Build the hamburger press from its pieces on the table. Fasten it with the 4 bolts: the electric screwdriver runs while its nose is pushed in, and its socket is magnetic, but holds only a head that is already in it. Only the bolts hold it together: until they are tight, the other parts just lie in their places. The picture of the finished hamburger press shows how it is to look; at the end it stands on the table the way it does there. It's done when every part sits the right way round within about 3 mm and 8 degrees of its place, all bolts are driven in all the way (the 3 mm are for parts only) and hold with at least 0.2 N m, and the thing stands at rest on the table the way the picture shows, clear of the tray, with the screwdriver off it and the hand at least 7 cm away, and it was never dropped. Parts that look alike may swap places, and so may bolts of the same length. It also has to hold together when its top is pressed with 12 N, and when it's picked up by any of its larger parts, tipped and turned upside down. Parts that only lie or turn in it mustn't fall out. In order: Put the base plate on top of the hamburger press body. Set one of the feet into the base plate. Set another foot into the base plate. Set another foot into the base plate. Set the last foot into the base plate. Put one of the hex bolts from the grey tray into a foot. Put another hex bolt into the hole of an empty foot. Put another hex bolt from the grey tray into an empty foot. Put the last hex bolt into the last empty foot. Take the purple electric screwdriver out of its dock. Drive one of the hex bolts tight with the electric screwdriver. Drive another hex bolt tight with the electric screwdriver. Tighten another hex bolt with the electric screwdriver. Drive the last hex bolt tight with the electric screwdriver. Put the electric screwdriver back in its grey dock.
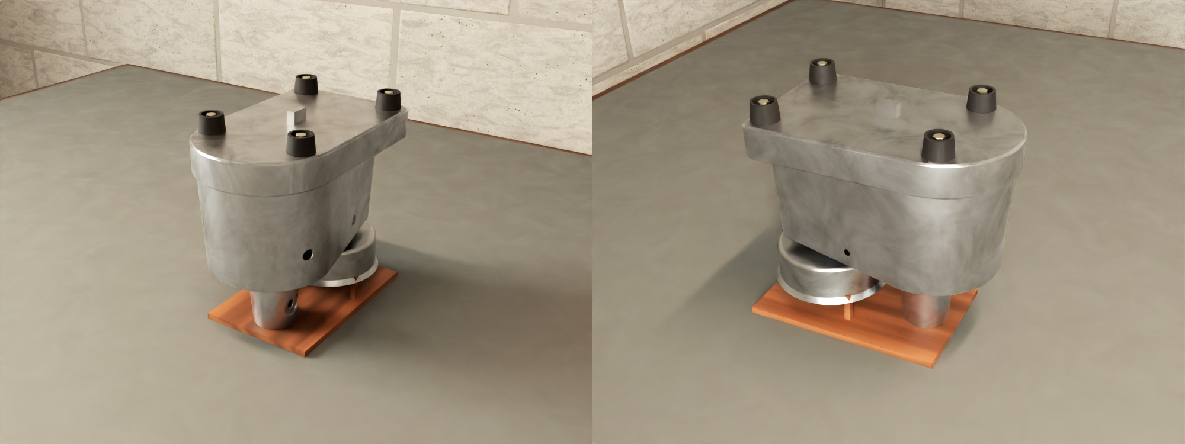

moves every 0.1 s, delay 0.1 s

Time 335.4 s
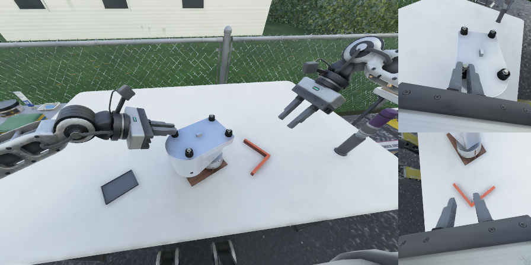C544 R570569334452587488477500597034e622534274 L482569325577548543545508411010e382552258 E493545

L500500500500500500507
hold
hold
hold
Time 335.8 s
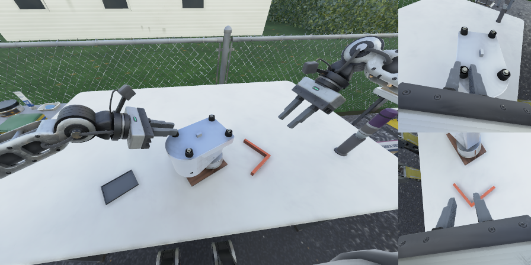C544 R570569334452587488477500597034e622534274 L482569325577548543545508411017e382552259 E493545

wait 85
R501500500500501500504
R504499500500504501500 L499498499
R510499499500508502500 L496495498499500500500
R520499497500513502500 L491490496498500500500
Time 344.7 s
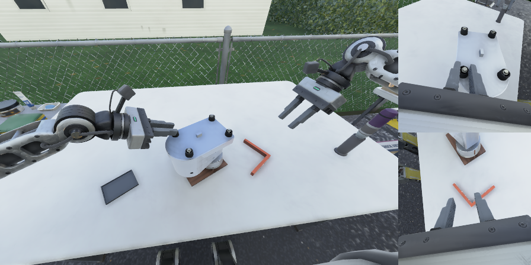C544 R571569334451586489479500598038e623533273 L482569325577548543545508411017e382552258 E493545

R531500496500518503504 L485487495496500500500
R541499496500523505500 L476487493495500502500
R548498495500526505503 L467488493494500504500
R550498495501525505500 L460493493494500505500
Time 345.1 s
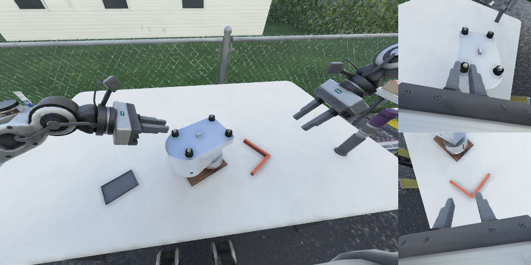C544 R584569333445584503506500600042e628531261 L475564323576551541545503411017e379547254 E493545

R550499495502524505504 L455499494494500507500
R550499495502523504500e503492468 L452504496495500509500
R551498495502523504503 L451508497495500510500e493486479
R552498496502523504500e500494477 L452510497495500510500
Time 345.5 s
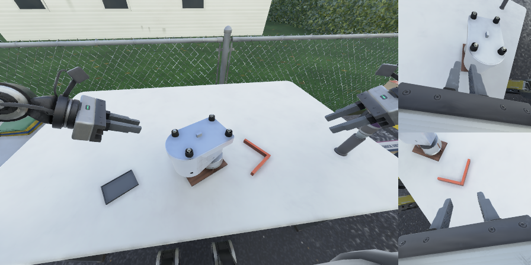C544 R606568330445579526542500591049e630525245 L456562320570562536546500411017e374540244 E493545

R553499496502522503503 L453510497496501509500
R552500496503522503500 L459510498496500508500
R552500496503522503503 L467508499496500506500
R553501497503522503500 L478506499498500504500
